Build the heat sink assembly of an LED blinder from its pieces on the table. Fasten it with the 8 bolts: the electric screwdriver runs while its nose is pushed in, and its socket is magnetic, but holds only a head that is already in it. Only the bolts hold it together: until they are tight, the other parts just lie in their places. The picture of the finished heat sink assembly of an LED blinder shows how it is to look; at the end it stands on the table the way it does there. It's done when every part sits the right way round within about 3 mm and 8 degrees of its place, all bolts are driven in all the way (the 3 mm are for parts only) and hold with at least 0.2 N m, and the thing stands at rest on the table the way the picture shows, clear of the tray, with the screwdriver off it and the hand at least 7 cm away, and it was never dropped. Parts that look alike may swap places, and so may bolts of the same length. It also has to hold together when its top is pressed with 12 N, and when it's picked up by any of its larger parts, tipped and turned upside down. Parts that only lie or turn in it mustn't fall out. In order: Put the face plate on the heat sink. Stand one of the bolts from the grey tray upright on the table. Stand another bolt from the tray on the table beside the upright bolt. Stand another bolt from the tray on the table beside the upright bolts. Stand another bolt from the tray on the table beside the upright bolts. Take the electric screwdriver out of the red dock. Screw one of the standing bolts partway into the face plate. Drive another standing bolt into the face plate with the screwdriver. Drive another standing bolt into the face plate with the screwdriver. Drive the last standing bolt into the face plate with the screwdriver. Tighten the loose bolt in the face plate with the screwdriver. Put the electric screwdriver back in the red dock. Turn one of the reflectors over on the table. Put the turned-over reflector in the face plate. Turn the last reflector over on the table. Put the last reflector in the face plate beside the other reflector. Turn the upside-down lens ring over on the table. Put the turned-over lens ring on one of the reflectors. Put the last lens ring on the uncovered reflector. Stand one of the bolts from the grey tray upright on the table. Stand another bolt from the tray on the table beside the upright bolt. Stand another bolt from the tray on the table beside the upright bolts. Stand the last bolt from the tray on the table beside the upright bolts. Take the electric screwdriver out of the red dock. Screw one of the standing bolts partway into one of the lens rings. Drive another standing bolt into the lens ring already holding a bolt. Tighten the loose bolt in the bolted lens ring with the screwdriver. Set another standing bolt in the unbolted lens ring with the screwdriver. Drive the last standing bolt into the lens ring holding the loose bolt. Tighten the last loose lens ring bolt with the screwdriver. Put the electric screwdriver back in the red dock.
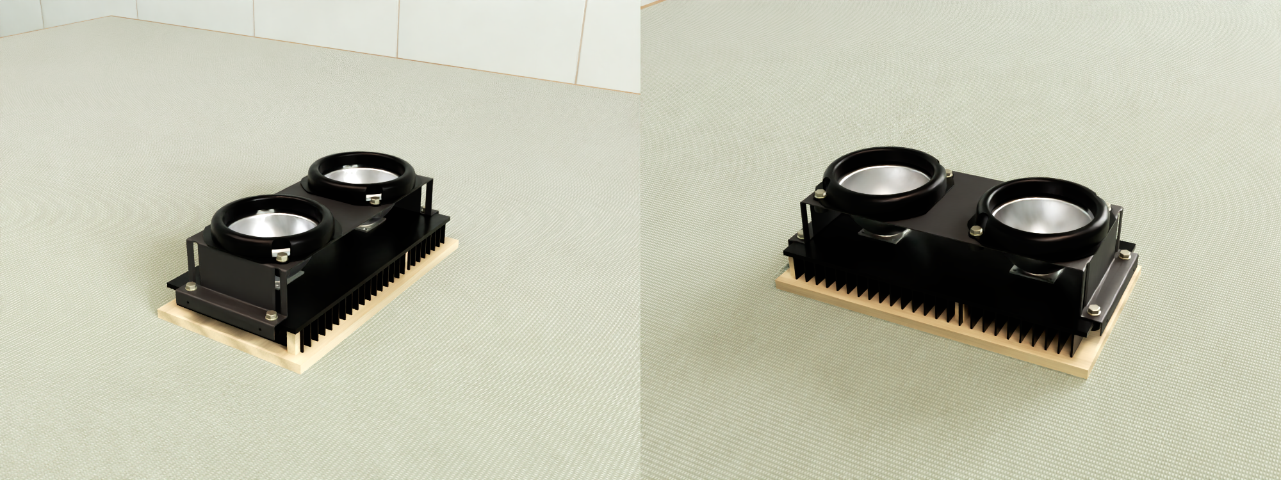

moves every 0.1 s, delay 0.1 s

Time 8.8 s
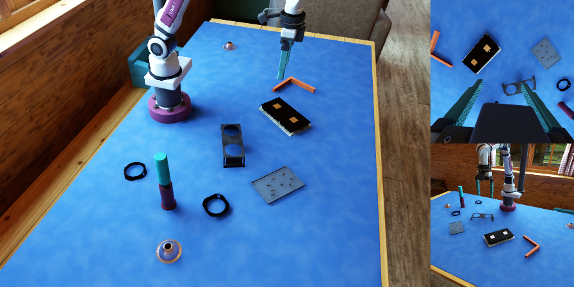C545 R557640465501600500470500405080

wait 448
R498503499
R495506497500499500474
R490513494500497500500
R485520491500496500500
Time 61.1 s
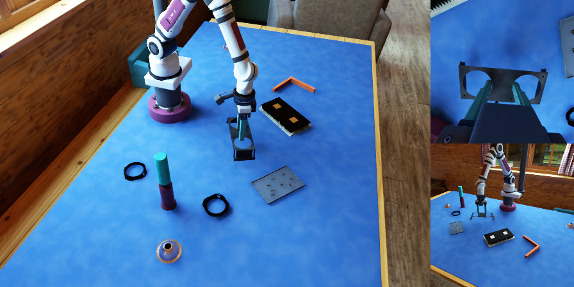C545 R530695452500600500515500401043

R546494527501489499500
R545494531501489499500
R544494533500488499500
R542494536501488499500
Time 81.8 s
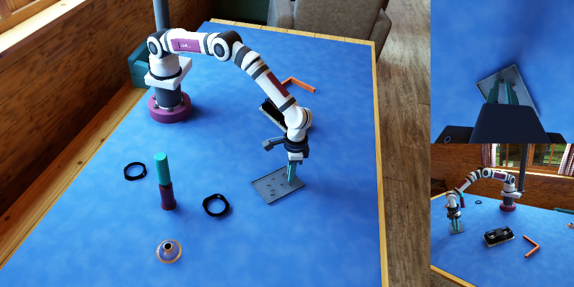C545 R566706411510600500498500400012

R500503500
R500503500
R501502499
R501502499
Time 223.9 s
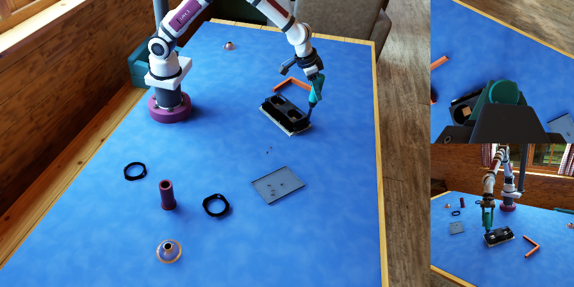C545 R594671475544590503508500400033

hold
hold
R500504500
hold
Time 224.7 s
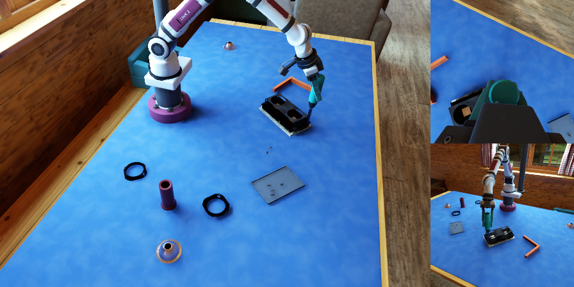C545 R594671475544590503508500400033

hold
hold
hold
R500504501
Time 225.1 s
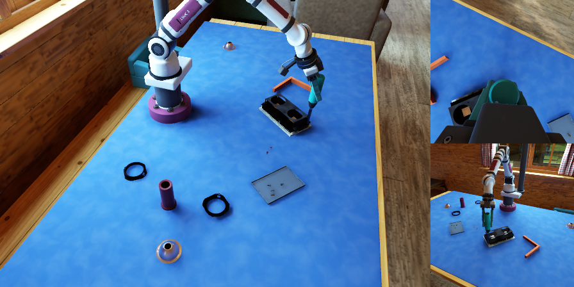C545 R594671475544590503508500400033

hold
hold
hold
hold
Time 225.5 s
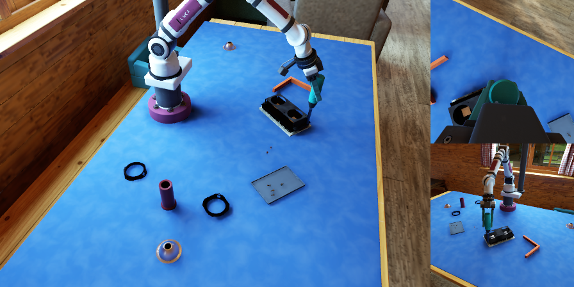C545 R594672475544590503508499400033

hold
hold
hold
hold
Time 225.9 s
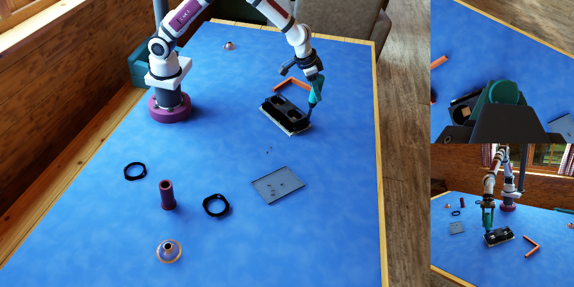C545 R594672475544590503508499400033

hold
hold
hold
hold
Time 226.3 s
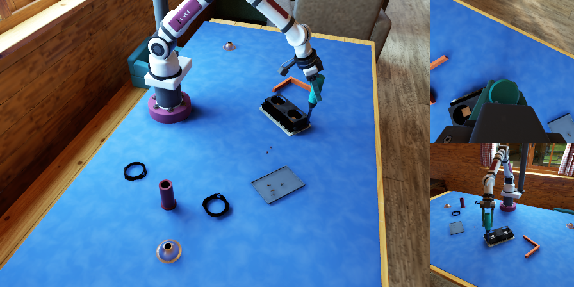C545 R594672475544590503509499400033

hold
hold
hold
hold
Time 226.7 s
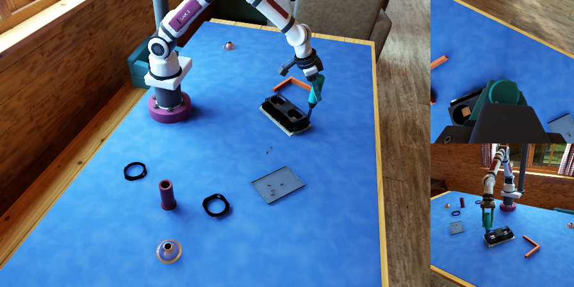C545 R594672475544590503508499400033

hold
hold
hold
hold
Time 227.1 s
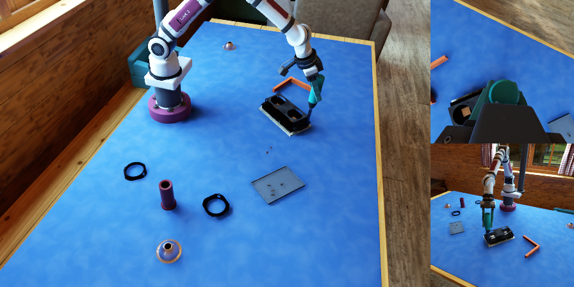C545 R594672475544590503508499400033

hold
hold
hold
hold
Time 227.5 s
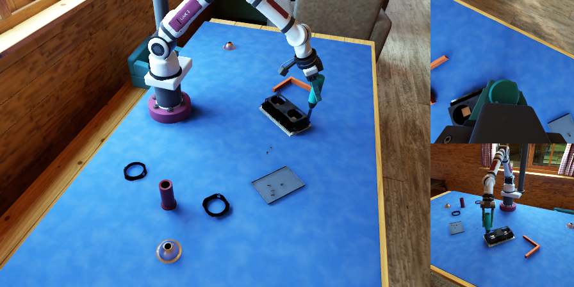C545 R594672475544590503508499400033

hold
hold
hold
hold
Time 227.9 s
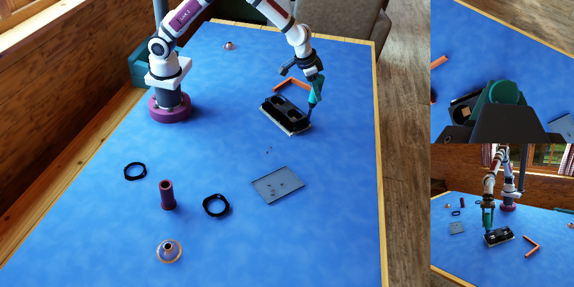C545 R594672475544590503508499400033

hold
hold
hold
hold
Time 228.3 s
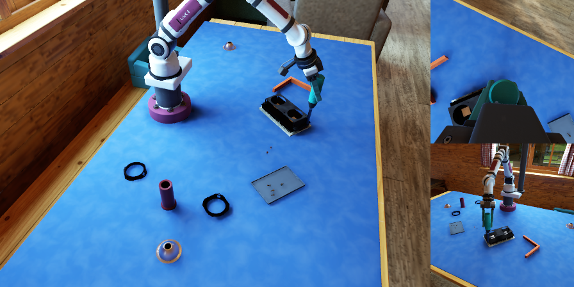C545 R594672475544590503508499400033

hold
R501501500
R501500500
R500500500
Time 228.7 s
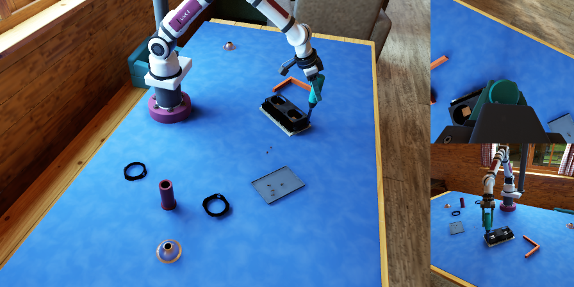C545 R594671475544590503508500400033

R500500501
hold
R501501500501500500500
R501501498502500500500
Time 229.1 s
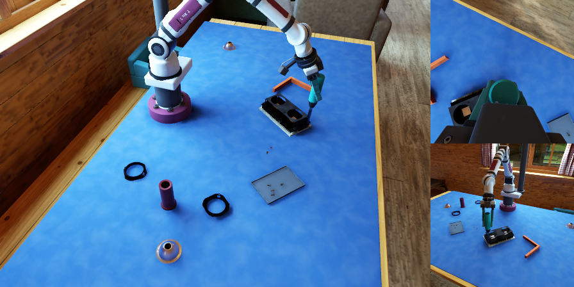C545 R594671475544590503508500400033

R502501497503500501500
R503502497504500502500
R503502496504500502500
R503502495505501502500
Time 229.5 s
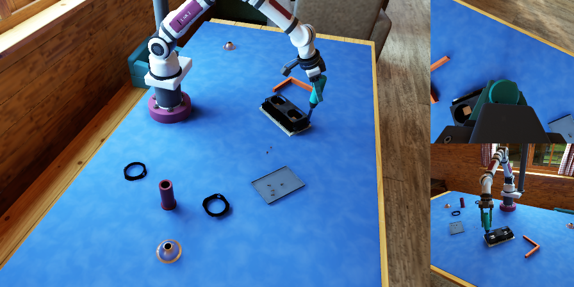C545 R595671474541591508509505400033

R504502494505501502500
R504502494506501503500
R504502493506500503500
R504502494506500503500
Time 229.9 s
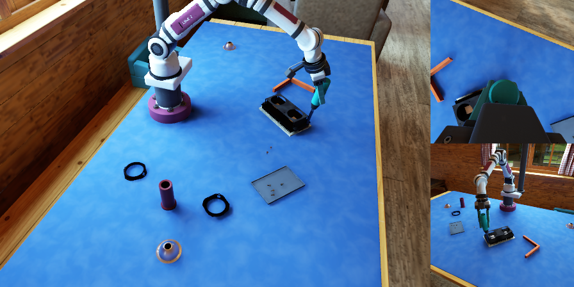C545 R596671471536592515508514401033

R505502493506500503500
R505503493506501503500
R505503493506501503500
R505503493505500502500
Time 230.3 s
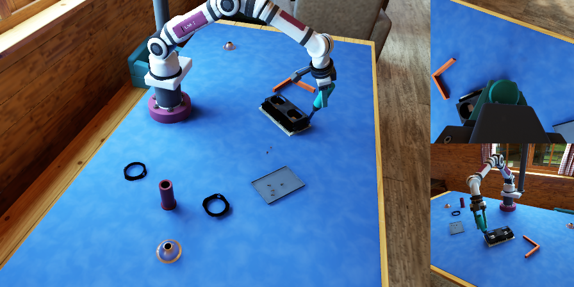C545 R598672468531592524506523403033

R505503493505500502500
R505503494505501502500
R504502495504501501500
R504502496503500500500
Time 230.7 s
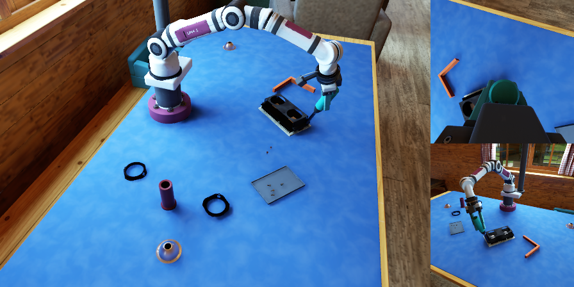C545 R599673466526591531505531405033

R504501496502500500500
R503501497501501500500
R503501498501501499500
hold
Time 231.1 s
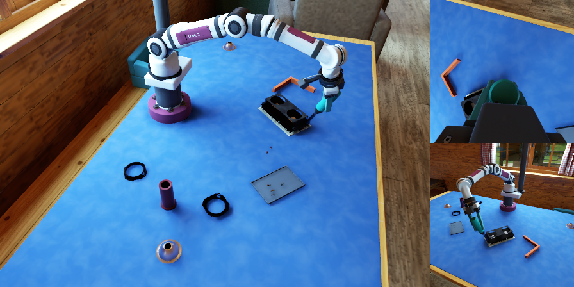C545 R600673465525591534504534406033

R502500499
hold
R502499499
R502498499
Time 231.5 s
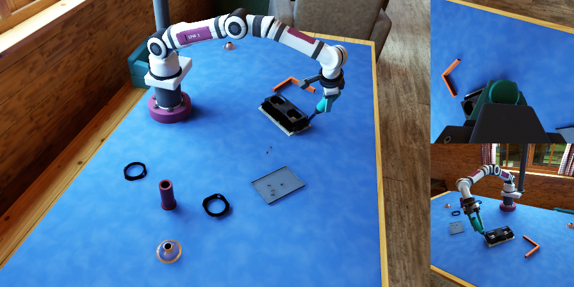C545 R600673465525591534504534406033

R502497499
R502496498
R501496498
R502496498
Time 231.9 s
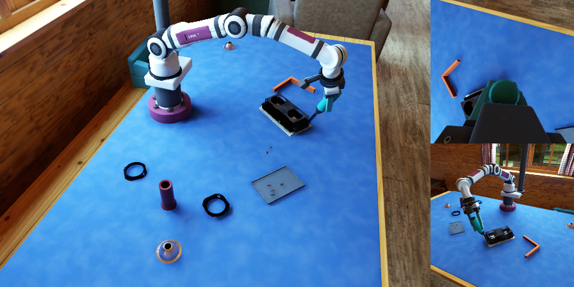C545 R600673465526591533504534406033

R503496499
R504497499
R505498500
R504498500
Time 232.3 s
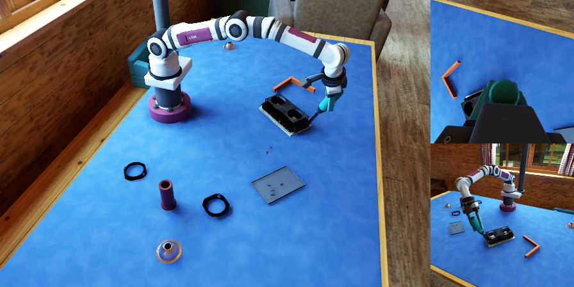C545 R602672464526591533504534406033

hold
hold
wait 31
R500497500
R499492499499500499500
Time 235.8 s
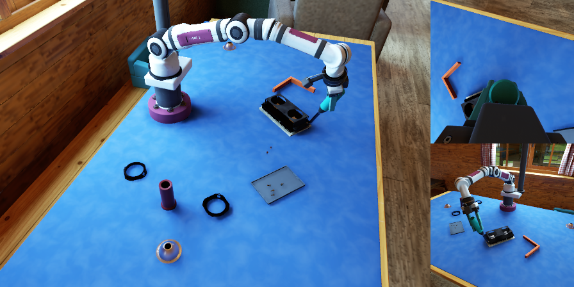C545 R603671464526591533504533406033

R498486498499500498500
R494481496498500497500
R490481494497499496500
R482489492496499496500
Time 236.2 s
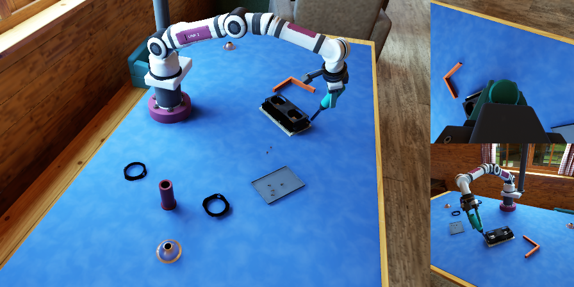C545 R601666463530590531506531405033

R474498489495499497500
R464503487493498497500
R456505484491498496500
R451506484491498496500
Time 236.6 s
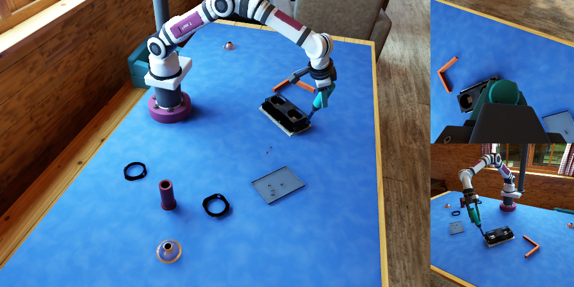C545 R589665458535590524509522403033

R449507484491497497500
R450506484490497497500
R454504485491498497500
R462503487493498498500
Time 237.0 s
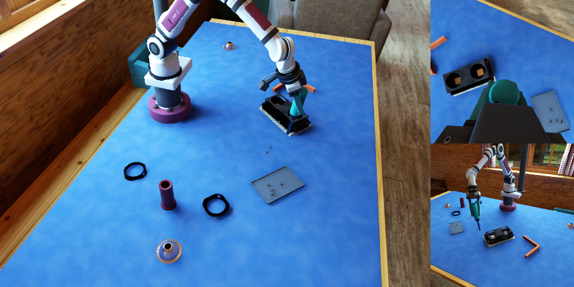C545 R569668451542590512513507401033

R472503489495498499500
R483505493497499499500
R491507496498500500500
R497507497499500500500
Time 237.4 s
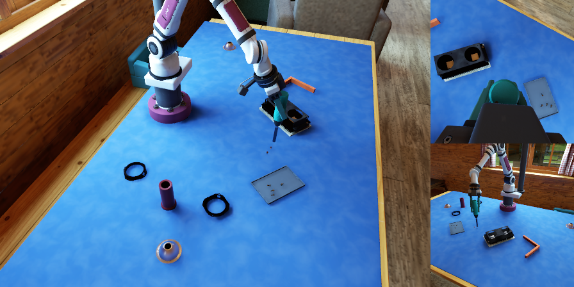C545 R558670447544590507515500401033

R499505498
R500502499
hold
hold
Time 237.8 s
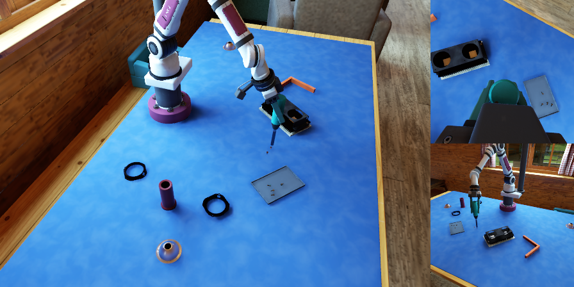C545 R558672447544590507515500401033

hold
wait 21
R500501500
R499503499
R498504499
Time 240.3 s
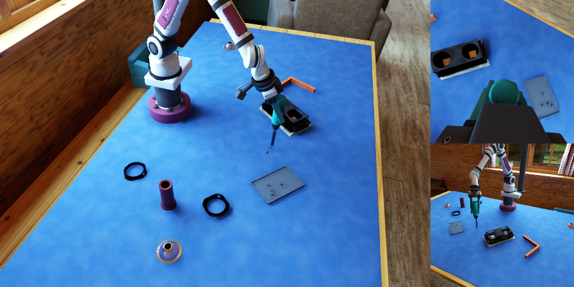C545 R558673447544590507515500401033

R498504499
R499503500
hold
hold
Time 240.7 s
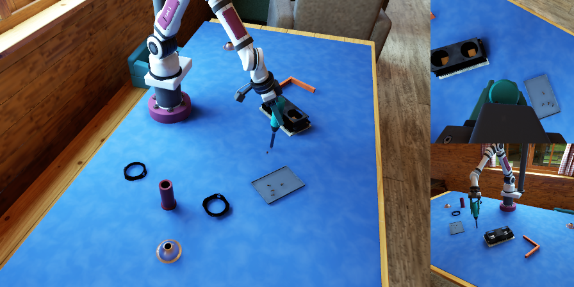C545 R557674447544590507515500401033

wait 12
R499500500
hold
R499500500
hold
R500500500
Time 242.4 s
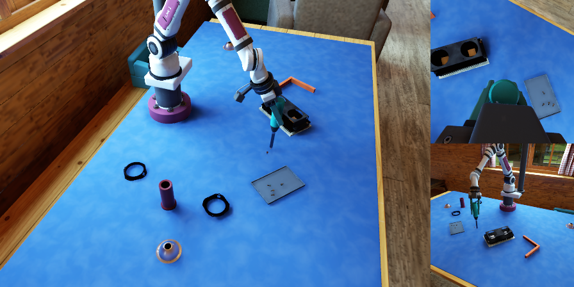C545 R557675447544590507515500401033

hold
R499500500
R499500500
hold
R500500500
hold
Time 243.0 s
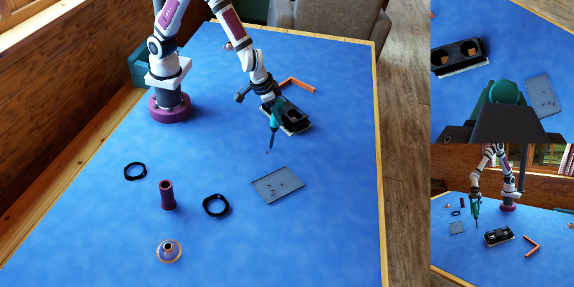C545 R557675447544590507515500401033

hold
hold
hold
hold
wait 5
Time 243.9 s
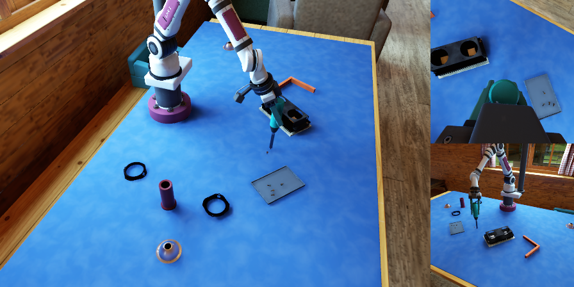C545 R557675447544590507515500401033

hold
hold
hold
hold
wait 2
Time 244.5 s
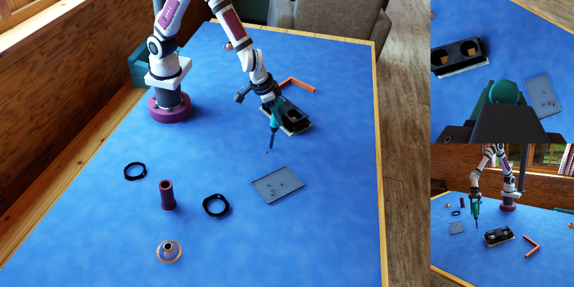C545 R557675447544590507515500401033

R500498500
R500493499
R501488500
R503484503
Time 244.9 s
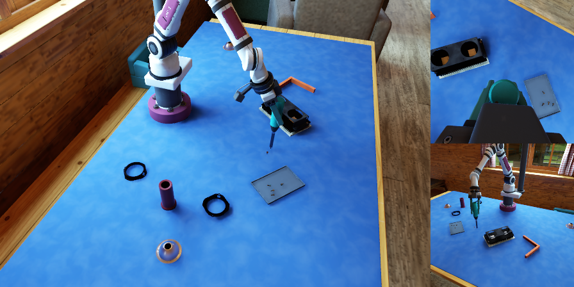C545 R557673446544590507515500401033

R508484507500501500500
R517486512500503500500
R525489519500505500500
R533489525500506500500
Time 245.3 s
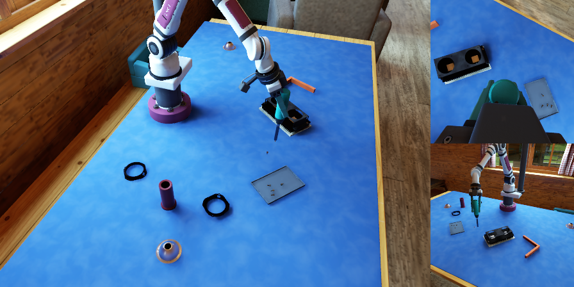C545 R563667452543590505511500401033

R537488528500506499500
R536488528500506499500
R531490525500505499500
R523496519501504499500
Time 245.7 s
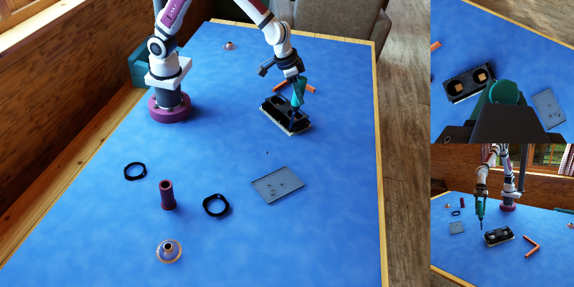C545 R578663463543590500502499400033

R516503513501503499500
R508509507
R502512504
R499510502
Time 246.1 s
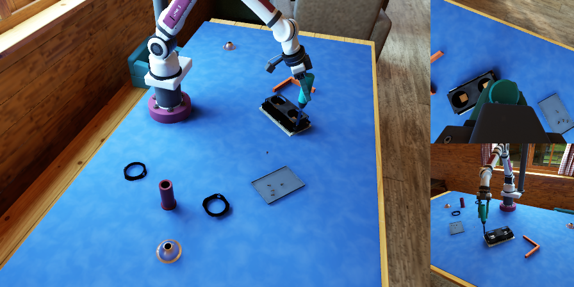C545 R582666466544590500499500400033

R498506501
hold
R500500500
hold
hold
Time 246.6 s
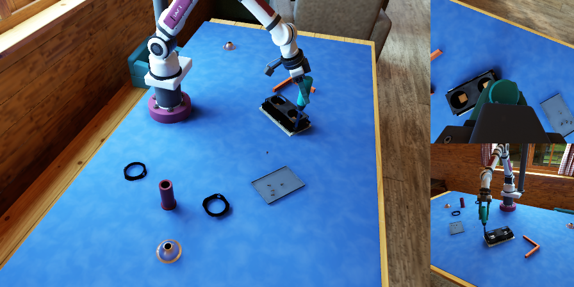C545 R582668467544590500500500400033

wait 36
R499500500
hold
R498501501
R499502501
R500502501
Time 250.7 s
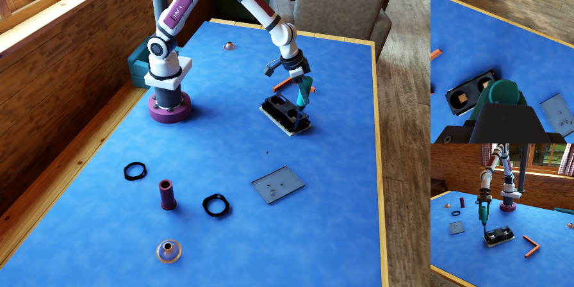C545 R581669467544590500500500400033

R500502500
R499502500
R499502500
R500501500
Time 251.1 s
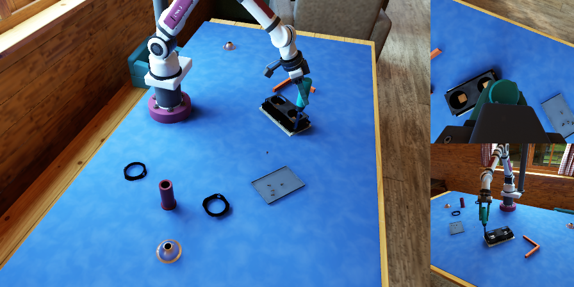C545 R581670467544590500500500400033

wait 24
R500501500
R500502500
R500503500
R500504500
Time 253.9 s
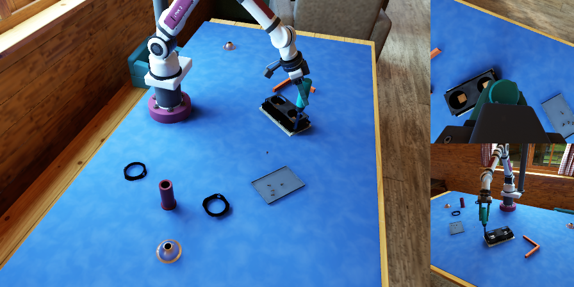C545 R581670467544590500500500400033

hold
hold
hold
R500503500
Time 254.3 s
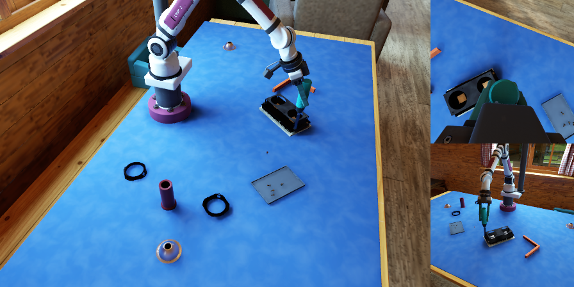C545 R581671467544590500500500400033

hold
hold
R500503500
hold
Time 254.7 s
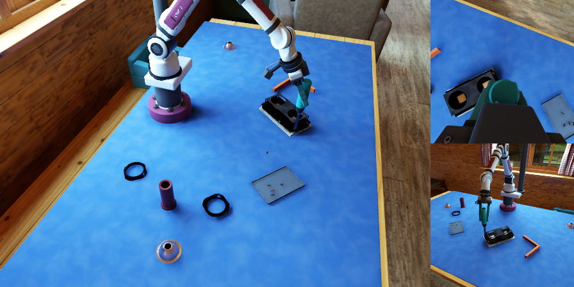C545 R581671467544590500500500400033

R501503501
hold
hold
R500503500
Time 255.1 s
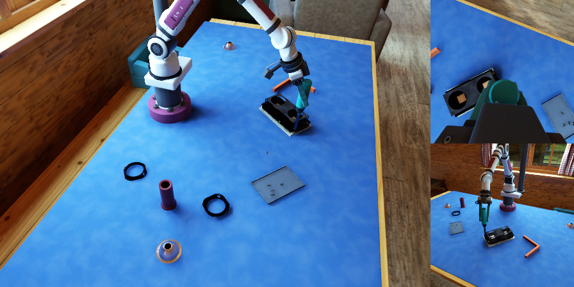C545 R582671467544590499500500400033

hold
R500503500
hold
hold
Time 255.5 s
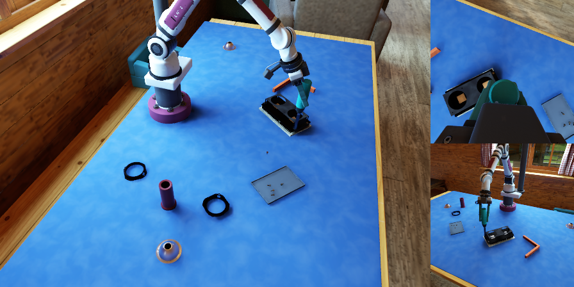C545 R582671467544590500500500400033

hold
R500503500
hold
hold
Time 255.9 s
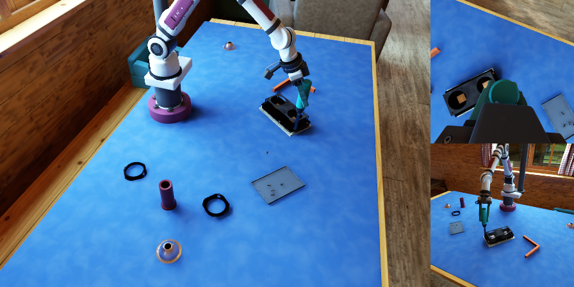C545 R581671467544590500500500400033

hold
hold
hold
hold
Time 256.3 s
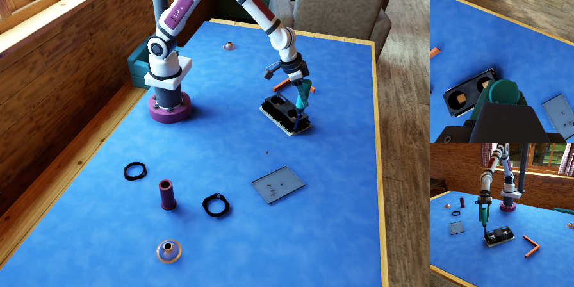C545 R581672467544590500500500400033

hold
hold
hold
hold
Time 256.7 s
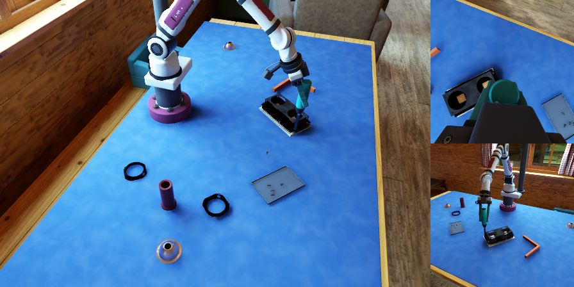C545 R581672467544590500500500400033

hold
hold
hold
hold
